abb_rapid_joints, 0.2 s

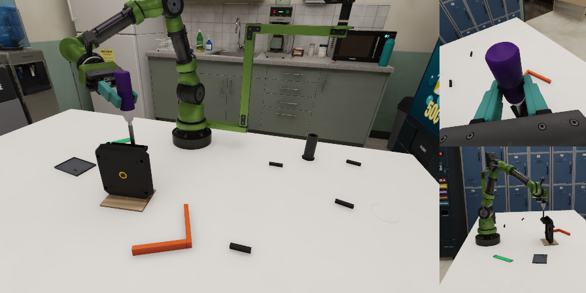R joints 13 12 -23 108 27 112 20, 377 -25 290, 31 84 -45, 94 -35 0, 35. Camera 877 353 468, -86 -22 -47, -26 96 3
MoveAbsJ [13.0,12.2,-23.5,107.7,26.6,111.9,20.3], vmax, fine, tool0;
g_MoveTo 35.4;

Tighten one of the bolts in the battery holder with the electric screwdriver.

MoveAbsJ [12.8,12.0,-23.4,107.9,27.0,111.7,20.2], vmax, fine, tool0;
g_MoveTo 25.4;
